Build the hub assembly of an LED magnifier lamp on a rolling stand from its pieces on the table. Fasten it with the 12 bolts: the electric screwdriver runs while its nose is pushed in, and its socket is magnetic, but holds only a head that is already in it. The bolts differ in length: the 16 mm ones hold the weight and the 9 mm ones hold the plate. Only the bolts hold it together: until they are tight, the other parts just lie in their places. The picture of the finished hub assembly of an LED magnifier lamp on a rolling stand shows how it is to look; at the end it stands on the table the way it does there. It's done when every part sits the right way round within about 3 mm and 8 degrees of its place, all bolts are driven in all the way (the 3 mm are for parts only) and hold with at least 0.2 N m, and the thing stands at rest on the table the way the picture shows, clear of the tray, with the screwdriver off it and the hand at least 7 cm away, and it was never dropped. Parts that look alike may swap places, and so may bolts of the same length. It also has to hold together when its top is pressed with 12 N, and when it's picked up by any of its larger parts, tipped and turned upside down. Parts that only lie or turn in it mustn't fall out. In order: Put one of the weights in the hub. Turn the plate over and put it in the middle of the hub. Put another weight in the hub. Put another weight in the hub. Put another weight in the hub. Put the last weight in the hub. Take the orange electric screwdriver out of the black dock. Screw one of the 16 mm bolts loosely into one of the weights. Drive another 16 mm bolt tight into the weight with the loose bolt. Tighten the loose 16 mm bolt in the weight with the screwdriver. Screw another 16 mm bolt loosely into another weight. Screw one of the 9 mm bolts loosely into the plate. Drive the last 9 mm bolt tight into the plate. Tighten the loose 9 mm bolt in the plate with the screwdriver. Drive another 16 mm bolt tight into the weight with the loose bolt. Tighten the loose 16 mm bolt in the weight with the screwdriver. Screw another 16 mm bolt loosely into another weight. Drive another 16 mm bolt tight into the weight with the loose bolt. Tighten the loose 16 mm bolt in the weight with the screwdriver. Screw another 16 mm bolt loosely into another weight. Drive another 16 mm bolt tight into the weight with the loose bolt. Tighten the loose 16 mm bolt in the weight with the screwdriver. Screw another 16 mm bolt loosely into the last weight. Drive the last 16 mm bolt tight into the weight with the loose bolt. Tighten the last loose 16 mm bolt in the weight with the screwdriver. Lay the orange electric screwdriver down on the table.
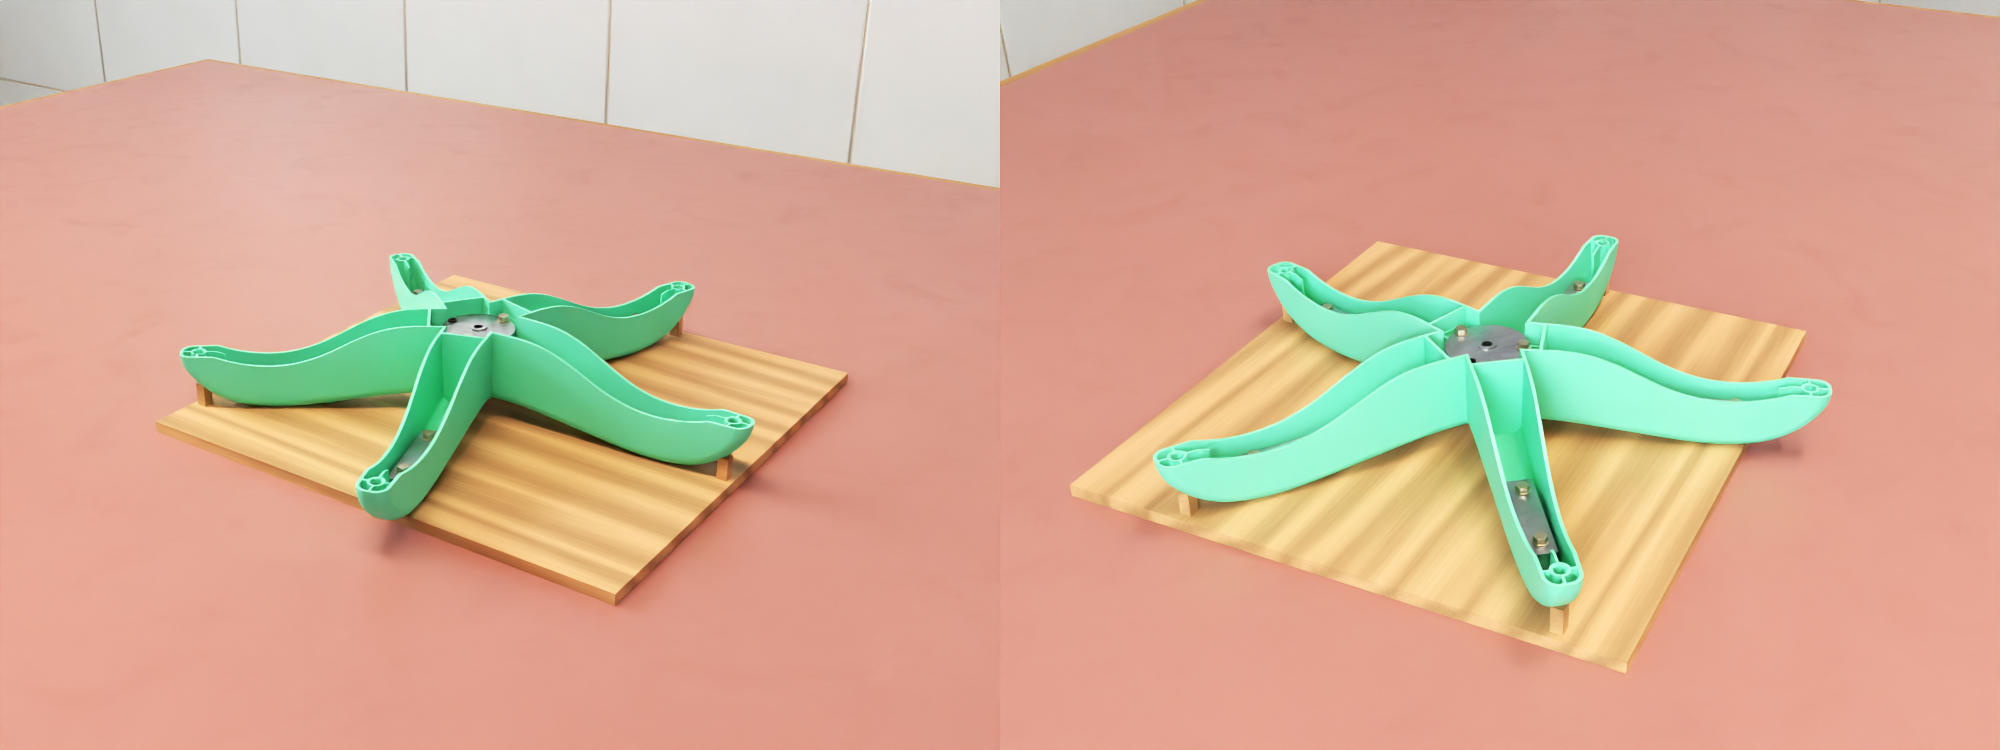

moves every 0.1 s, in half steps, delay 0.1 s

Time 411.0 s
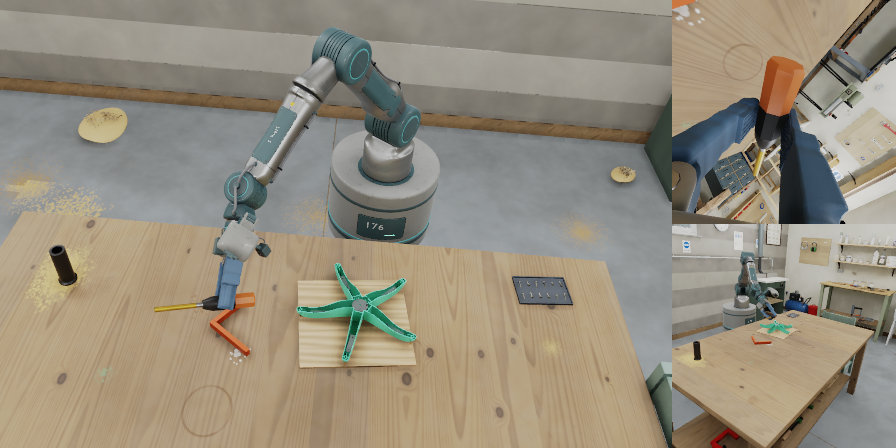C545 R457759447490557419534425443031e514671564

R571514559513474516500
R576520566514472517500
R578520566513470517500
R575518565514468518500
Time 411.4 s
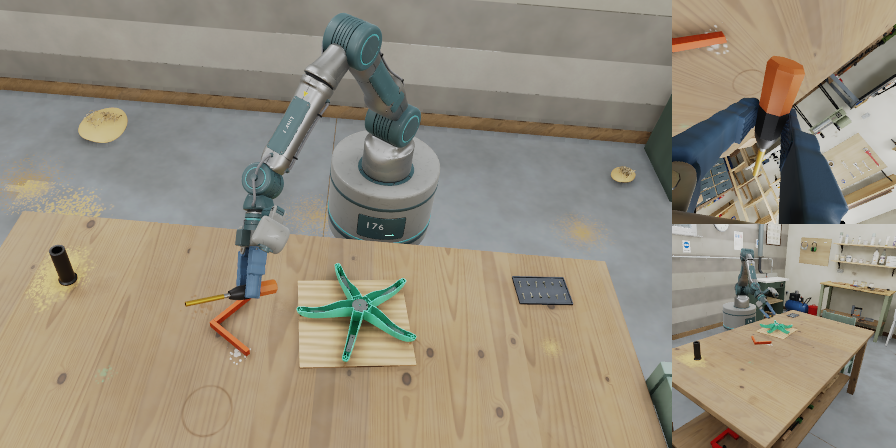C545 R471763460497564423554436445031e519665569

R573518564513466517500
R571518562511466518500
R567518560510466517500
R567518559511466517500
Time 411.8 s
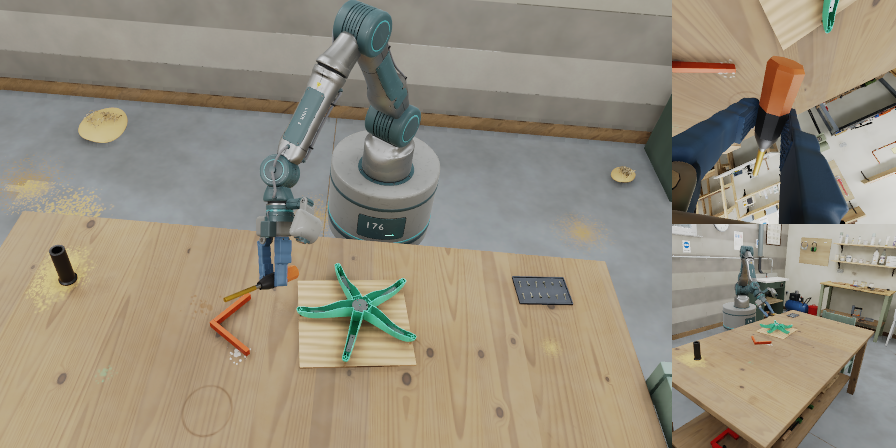C545 R486767472505570428573448455031e525660576

R563518556510466517500
R561518555506466517500
R559518552506466516500
R557516550506464515500
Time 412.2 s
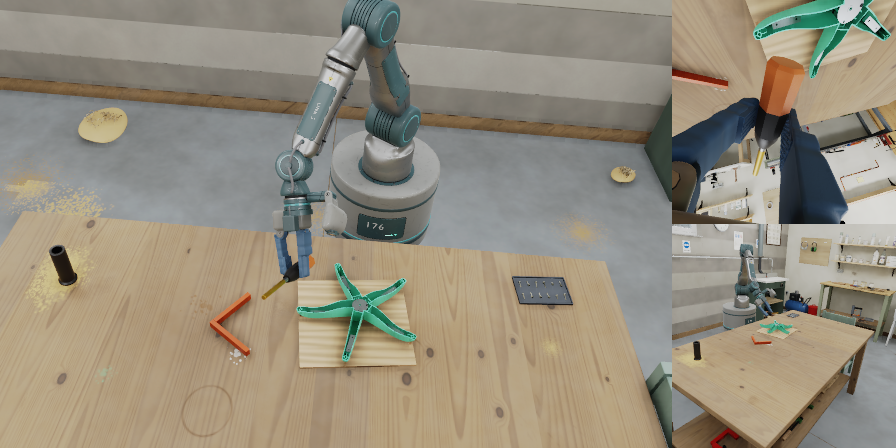C545 R498772483513574434588460472031e529657580

R555514549506464514500
R552514547504464515500
R549512544503464515500
R549512539501464515500
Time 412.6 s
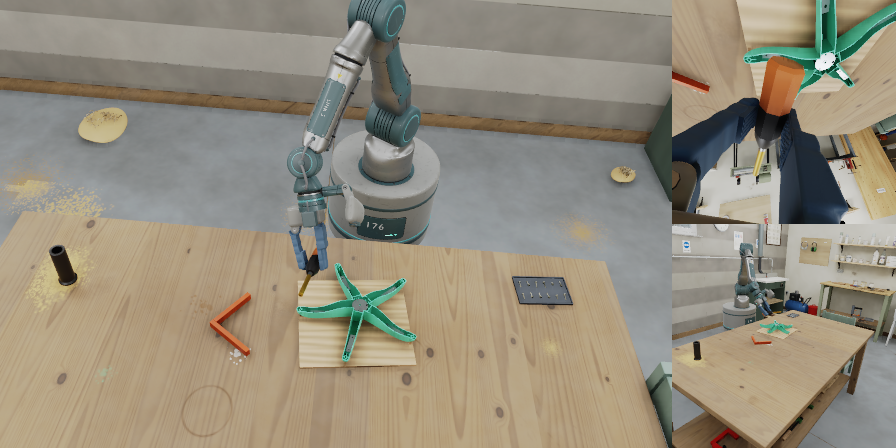C545 R509775493520578441596471495031e532655584

R545512535501466513500
R544514533502466512500
R543514528501464512500
R543512523499462512500
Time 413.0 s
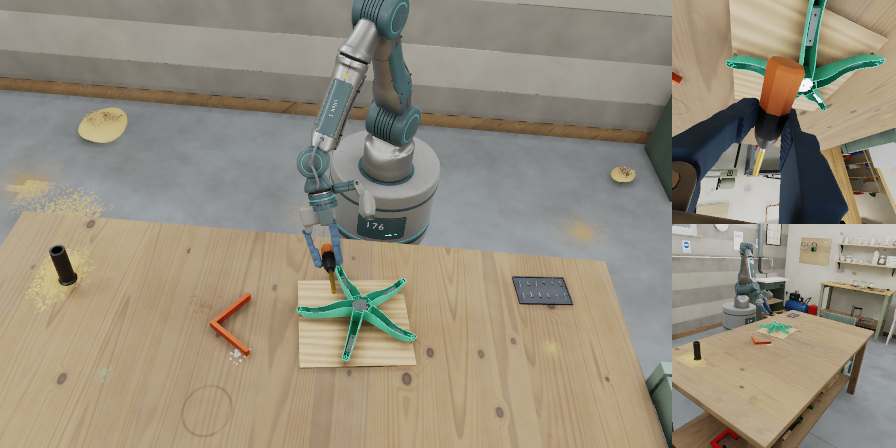C545 R518779499527581448596480519031e534654585

R541510519498464512500
R537510515497464512500
R539512511496464510500
R539512508495464509500
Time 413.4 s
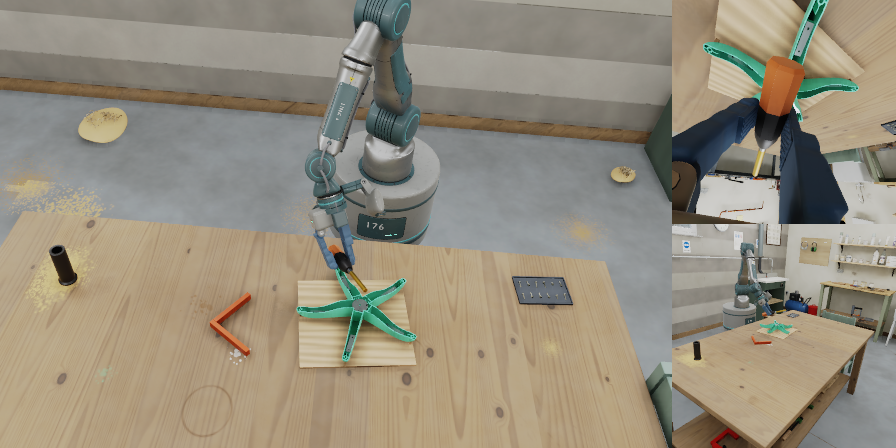C545 R525781502532583454590488541031e535654584

R537510505497464509500
R537508502496464509500
R537508496495464509500
R538508495494464508500
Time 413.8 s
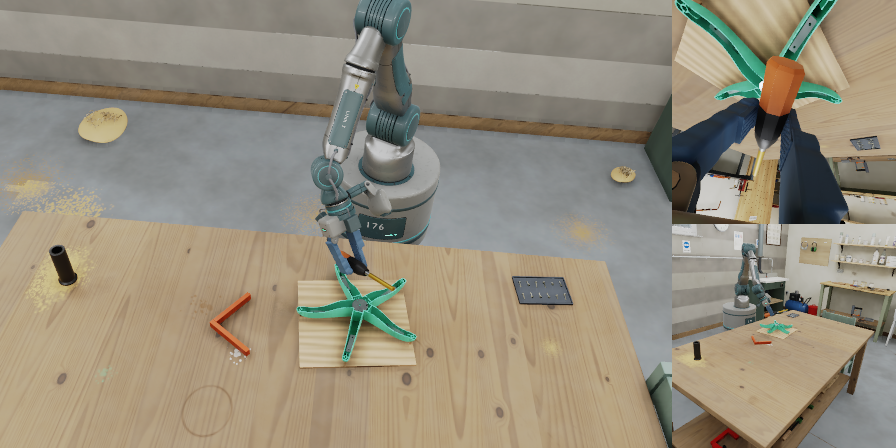C545 R534785503539584462575496566031e536655580

R538508493492464509500
R538508491491464508500
R538508487493464508500
R539506484493464507500
